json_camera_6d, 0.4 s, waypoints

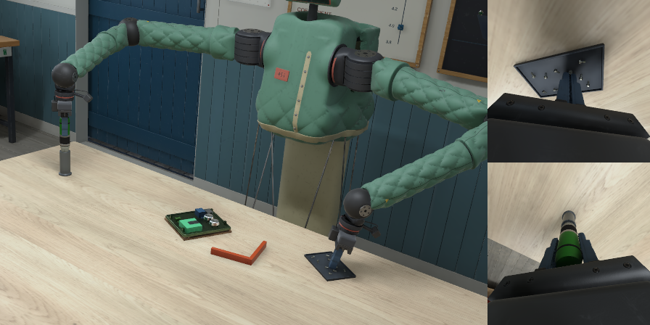R -657 -116 2215, -10 93 35, 26 37 -89, 37. L 266 301 1791, -30 88 36, -11 34 -93, 2. Base. Camera 898, 9 -93 -35
{"right": {"position": [-0.657, -0.116, 2.215], "rotation": [0.959, -0.001, 0.282, 0.263, 0.367, -0.892], "gripper": 0.037}, "left": {"position": [0.266, 0.301, 1.791], "rotation": [0.947, 0.322, 0.002, -0.114, 0.340, -0.934], "gripper": 0.002}, "base": [0.000, 0.000, 0.000]}

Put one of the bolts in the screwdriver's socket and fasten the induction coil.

{"right": {"position": [-0.656, -0.148, 2.203], "rotation": [0.960, -0.003, 0.281, 0.263, 0.367, -0.892], "gripper": 0.027}, "left": {"position": [0.267, 0.292, 1.788], "rotation": [0.947, 0.322, 0.002, -0.114, 0.340, -0.934], "gripper": 0.000}, "base": [0.000, 0.000, 0.000]}
